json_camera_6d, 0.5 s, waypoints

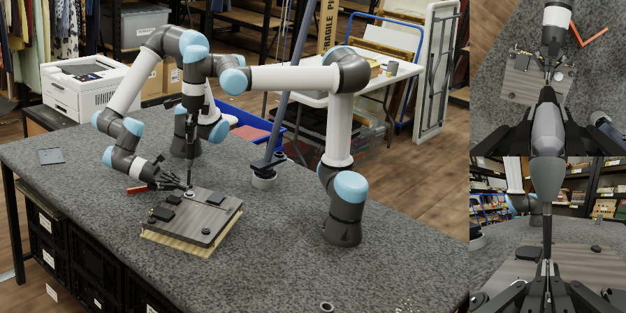R -187 106 1806, 92 38 -7, -23 41 -88, 2. L -146 -74 1712, -9 89 45, 9 -44 89, 32. Camera 1032, 9 -89 -44
{"right": {"position": [-0.187, 0.106, 1.806], "rotation": [0.302, -0.834, -0.462, -0.234, 0.405, -0.884], "gripper": 0.002}, "left": {"position": [-0.146, -0.074, 1.712], "rotation": [-0.992, -0.121, 0.045, 0.094, -0.440, 0.893], "gripper": 0.032}}

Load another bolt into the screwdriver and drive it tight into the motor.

{"right": {"position": [-0.187, 0.106, 1.806], "rotation": [0.302, -0.834, -0.462, -0.234, 0.405, -0.884], "gripper": 0.000}, "left": {"position": [-0.146, -0.074, 1.711], "rotation": [-0.991, -0.122, 0.046, 0.095, -0.439, 0.893], "gripper": 0.022}}
